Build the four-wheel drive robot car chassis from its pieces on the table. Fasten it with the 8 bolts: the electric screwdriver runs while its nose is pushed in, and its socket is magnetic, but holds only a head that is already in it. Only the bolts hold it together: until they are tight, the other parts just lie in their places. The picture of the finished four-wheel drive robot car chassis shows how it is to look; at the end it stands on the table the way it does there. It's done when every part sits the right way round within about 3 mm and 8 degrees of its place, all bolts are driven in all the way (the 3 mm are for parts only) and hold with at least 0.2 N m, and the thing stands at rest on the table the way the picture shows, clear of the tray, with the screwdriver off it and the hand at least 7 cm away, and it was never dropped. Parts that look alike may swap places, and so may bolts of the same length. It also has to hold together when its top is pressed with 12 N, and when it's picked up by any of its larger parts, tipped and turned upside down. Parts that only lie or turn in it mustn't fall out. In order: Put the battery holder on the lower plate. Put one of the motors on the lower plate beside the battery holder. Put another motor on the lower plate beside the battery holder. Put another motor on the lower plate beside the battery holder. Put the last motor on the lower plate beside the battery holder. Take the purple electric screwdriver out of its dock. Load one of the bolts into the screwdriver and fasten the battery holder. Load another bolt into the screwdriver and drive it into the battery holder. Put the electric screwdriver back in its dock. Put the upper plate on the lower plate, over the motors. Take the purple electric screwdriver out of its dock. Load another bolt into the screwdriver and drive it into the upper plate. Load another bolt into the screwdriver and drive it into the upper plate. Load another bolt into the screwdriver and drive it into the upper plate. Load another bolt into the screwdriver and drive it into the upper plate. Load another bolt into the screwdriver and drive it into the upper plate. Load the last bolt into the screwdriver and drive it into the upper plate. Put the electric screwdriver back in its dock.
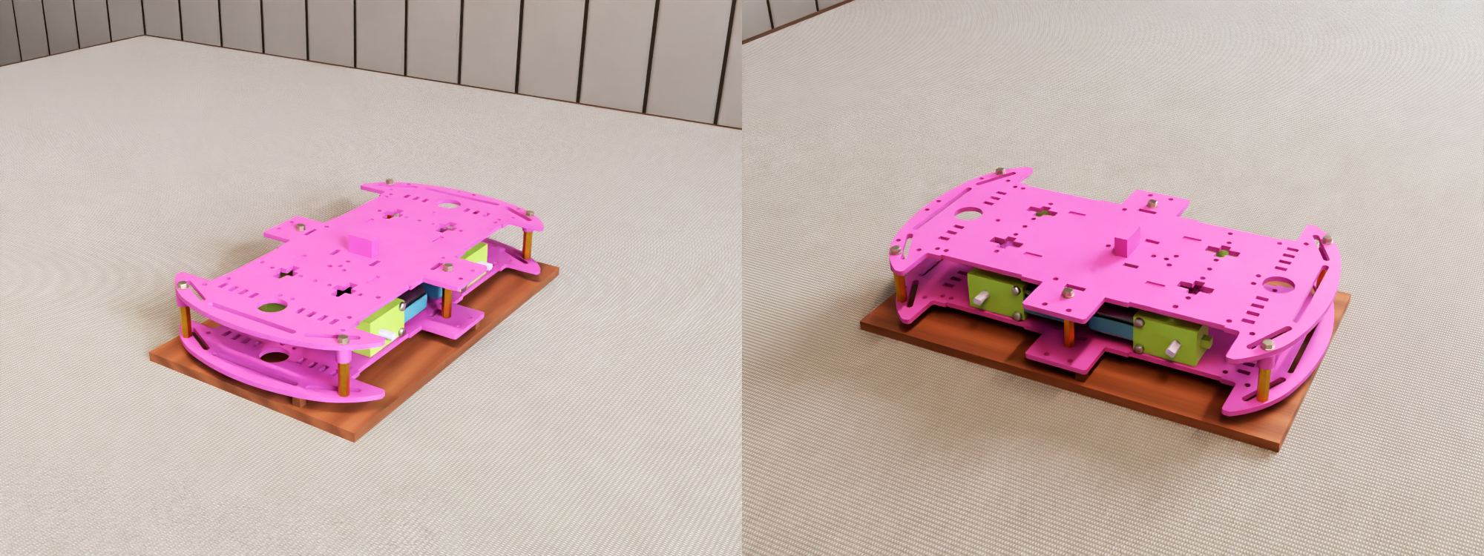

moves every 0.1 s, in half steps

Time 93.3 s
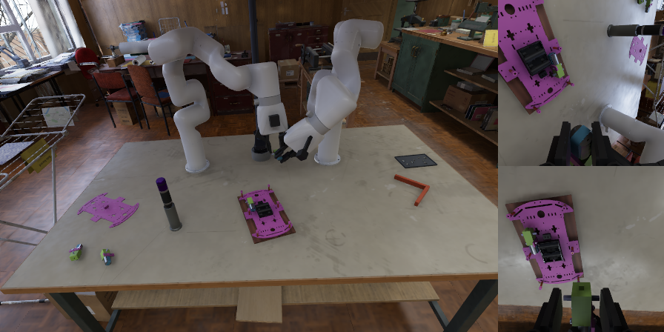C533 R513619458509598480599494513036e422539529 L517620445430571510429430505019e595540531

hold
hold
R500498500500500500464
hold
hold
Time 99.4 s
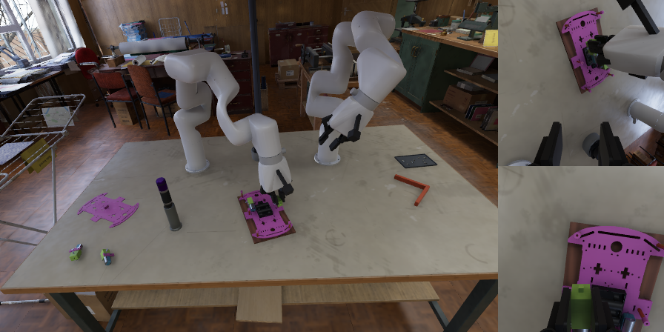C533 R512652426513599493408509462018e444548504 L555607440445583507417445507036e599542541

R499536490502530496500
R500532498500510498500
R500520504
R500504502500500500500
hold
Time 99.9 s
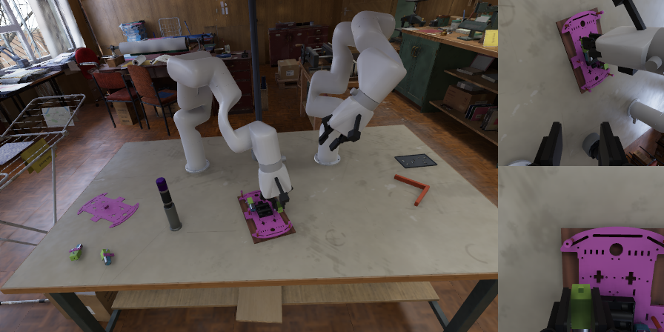C533 R512658424513599492404511475018e446550502 L555607440445583507417445507036e599542541

hold
R500498500
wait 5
R500502500
R500514496
R500528494502500502500
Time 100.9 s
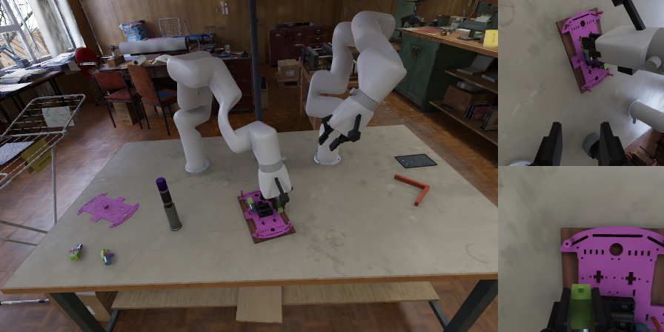C533 R512659424513599492404511475018e446550502 L555607440445583507417445507036e599542541

R498538496
R502536498
R500526500
R498514500
R498504498
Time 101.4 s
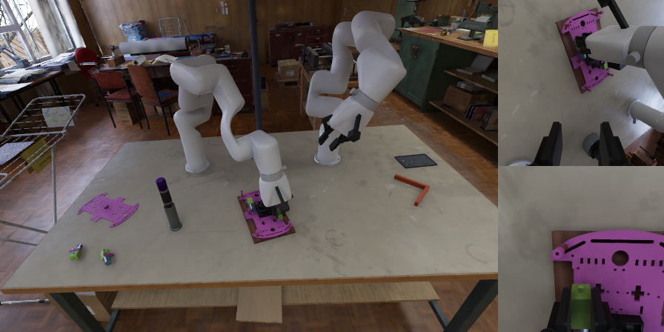C533 R512667423513599493404510475018e449553498 L555607440445583507417445507036e599542541

R498506500
R498504500
R496504500
R494504502
hold
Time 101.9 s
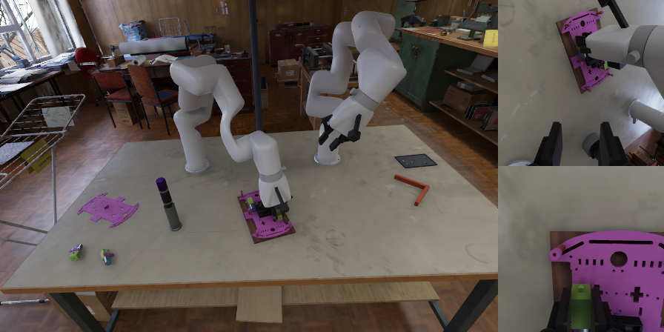C533 R512667423513599493404510475018e449553498 L555607440445583507417445507036e599542541

R496504502502498506500
R500504500507498514500
R502506498511500517500
R504508496511500517500
R504506496507500512500
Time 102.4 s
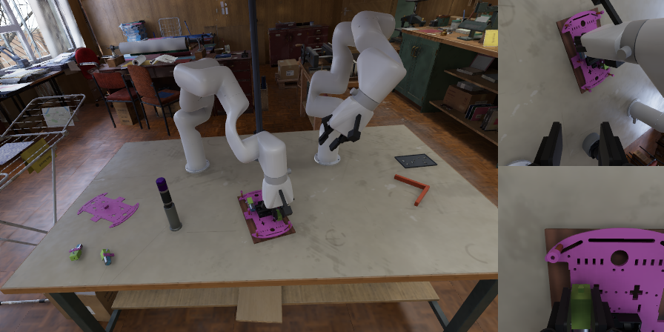C533 R512669423502600500403502475018e453557496 L555607440445583507417445507036e599542541

R502504498
hold
hold
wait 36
R500502500498500500515
R500502500498500500512
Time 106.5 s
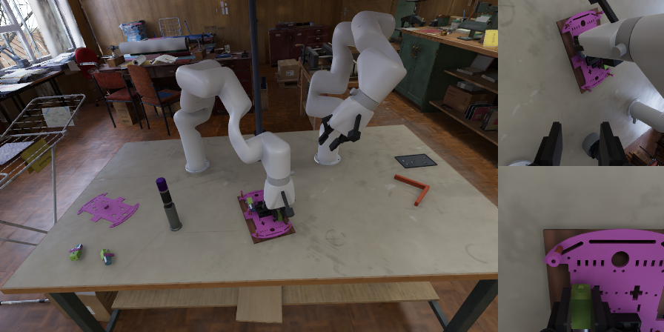C533 R512669423500600501403500475018e454558495 L555607440445583507417445507036e599542541

hold
hold
hold
hold
R502490500
R502470502
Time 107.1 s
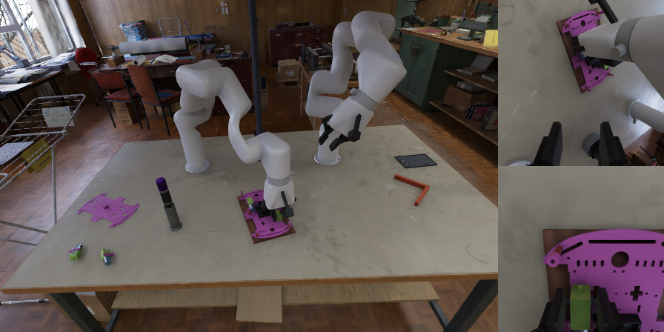C533 R512669423500600500403500475030e454557496 L555607440445583507417445507036e599542541

R500450500
R490438497502498500500
R465444490502496502510
R433464482502494502500
R406488478502494502500
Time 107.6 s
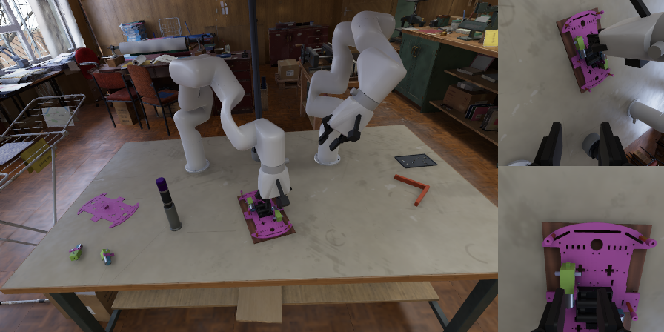C533 R506656422499600500404500472030e447552499 L555607440445583507417445507036e599542541

R394506475502494500500
R400506474502492500500e472488504
R398508475502492502500
R398504473502492502500
R396498471502492500500
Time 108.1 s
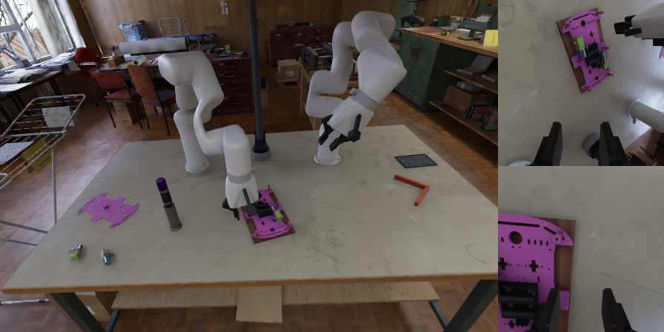C533 R478657415498600502406499466040e439549500 L555607440445583507417445507036e599542541

R396498473502492500500
R402498474502492502500
R404504476502492502500
R398506473502492502500
R394508473502492500500
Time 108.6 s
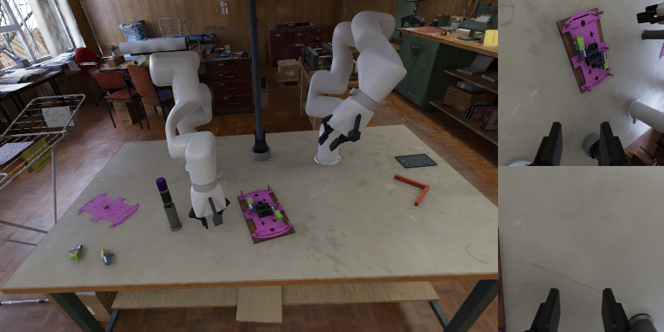C533 R454657408497600503409499459040e433548498 L555607440445583507417445507036e599542541

R398506475502492500500
R396504473502492502500
R398504471502492502500
R402504470502492500500
R396504471502492500500
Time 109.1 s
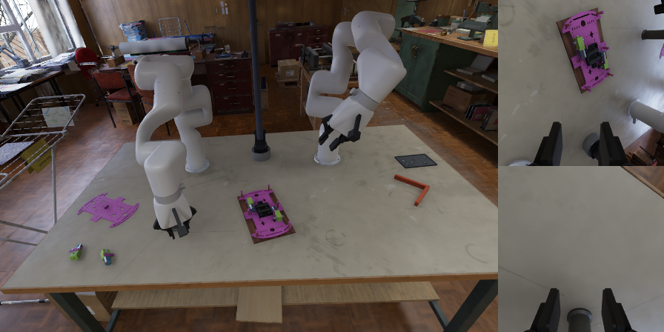C533 R427659401496600505412499452040e427550492 L555607440445583507417445507036e599542541

R398502475502492502500
R396500477502492502500e484516473
R398500478500492500500
R396502477500492500500
R396504477502494502500
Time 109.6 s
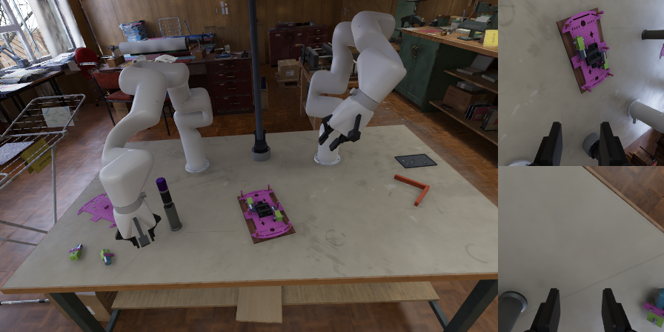C533 R396659394495600506417499445040e421554485 L555607440445583507417445507036e599542541

R404504478502492502500
R402502474502492502500
R400502474502494500500
R420504475500494500500
R437504482500496502500
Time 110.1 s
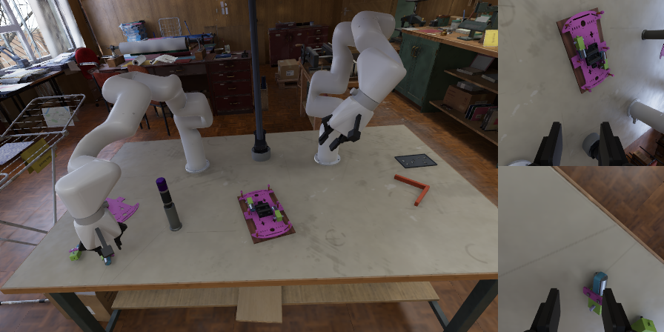C533 R374660388494599508420500440040e413562476 L555607440445583507417445507036e599542541

R465500490500496500500
R484500495
hold
hold
hold
hold
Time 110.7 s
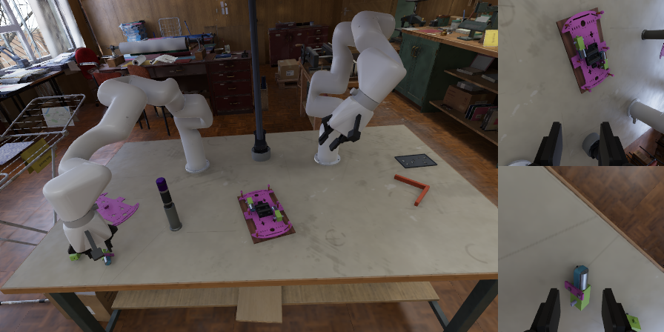C533 R367660386493599508421500438040e411564474 L555607440445583507417445507036e599542541

hold
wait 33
R500504500
R498520502500502500500
R496536504500504500500
R496548506500504500500
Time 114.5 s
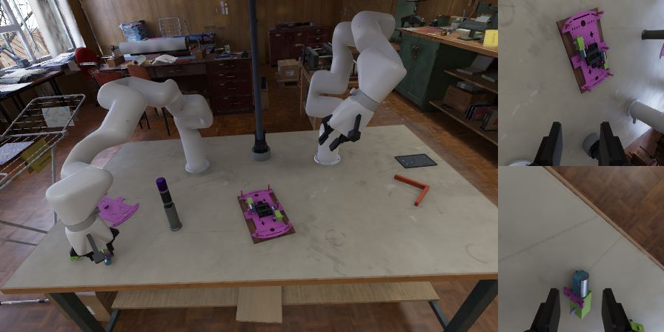C533 R366665387493599508420500440040e410566473 L555607440445583507417445507036e599542541

R498546502498504500500
R498544502498504500500
R496538502498504500500
R496526502
R498514502
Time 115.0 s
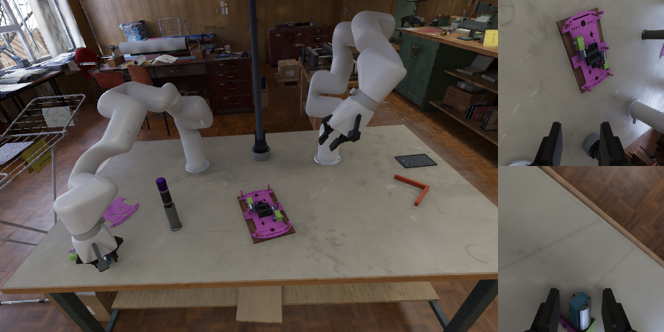C533 R366675387494600507419499442040e410569471 L555607440445583507417445507036e599542541

hold
hold
hold
R500498498500500500460
hold
R500500500
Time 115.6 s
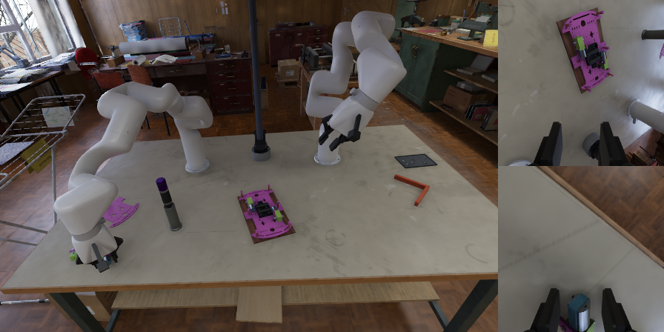C533 R366675387494600507419499442039e410569471 L555607440445583507417445507036e599542541

hold
hold
hold
hold
hold
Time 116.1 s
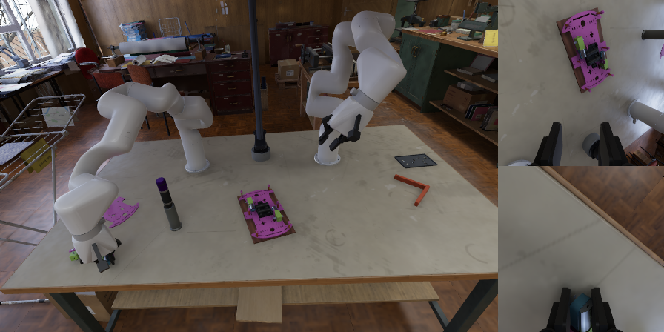C533 R366675387494600507419499442019e410569471 L555607440445583507417445507036e599542541

hold
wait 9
R500498500
R502482500 L486500497498500500500e508502499
R502460502 L467500492492498501500
R508438499500500498500 L445502486488494503500
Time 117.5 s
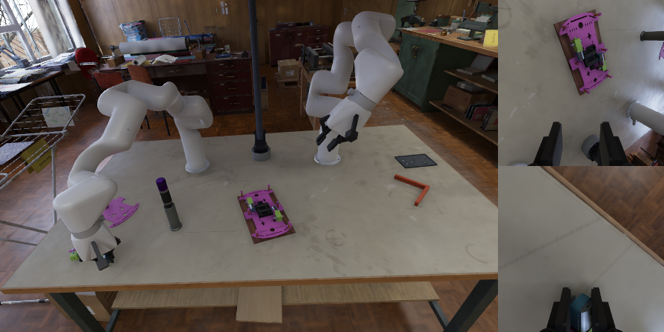C533 R366671387494600507419499442019e410567472 L552607439445583505417445508036e600542541

R516430503502500494500 L429500481484490505500
R547438507505502484500 L416500477480490505500
R577452513506502474500e507480516 L410498472478490503500
R599462520510502467500 L404500472478488503500
R606464521510502465500 L406498470478488505500
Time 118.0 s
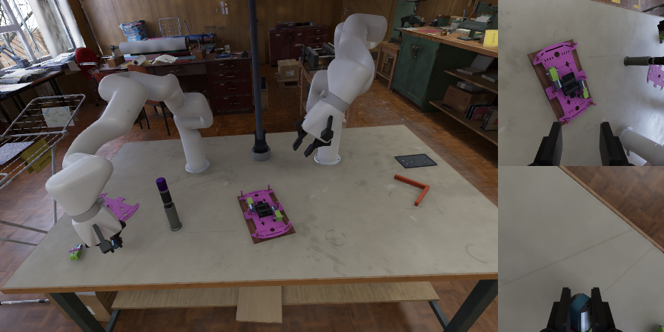C533 R378658390507599510419512443019e411561477 L533607433443581489418443509036e599542540

R604466521510502465500 L412500476478490505500
R605468519510504463500 L420498479480490505500
R609468519510502463500 L435500486484490505500
R605468519508502463500 L455498489488494503500
R601468518508504463500 L475498492492496503500
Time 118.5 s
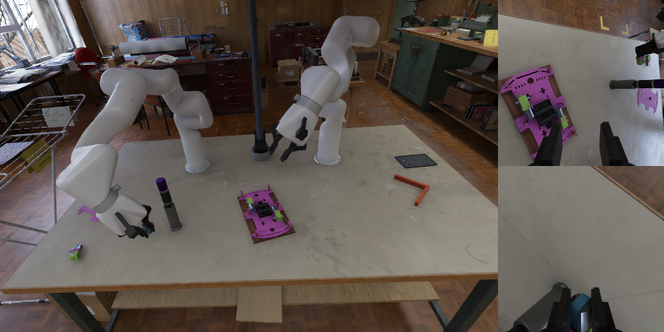C533 R405649395537591517426540446019e411557481 L513607428441576472419442512036e594540535

R599464516510504463500
R603460515510502463500
R603460513508502463500
R601466512508502463500
R601472512510502463500 L500500500
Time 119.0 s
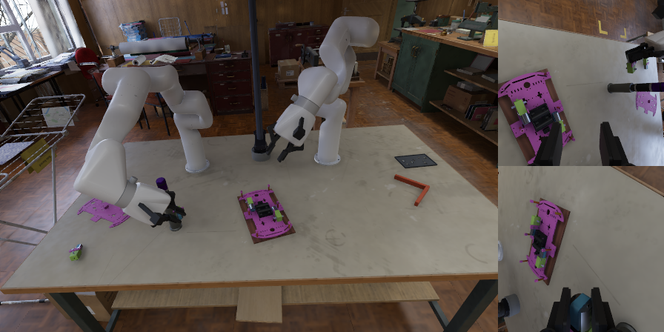C533 R435638399566572522443567452019e412556483 L510607427441575470420442512036e594540535

R601472512510504463500
R603472513510504463500
R605468515508502463500
R605466517508502463500
R605466517508504463500
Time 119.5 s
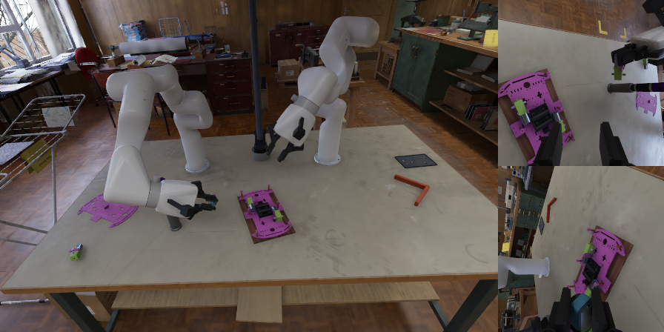C533 R462630403586545525467585459019e413556483 L510607427441575470420442512036e594540535

R603464517508504463500
R601464518508504465500e518502497
R603462519510504465500
R597464520508502465500
R587466516508504467500
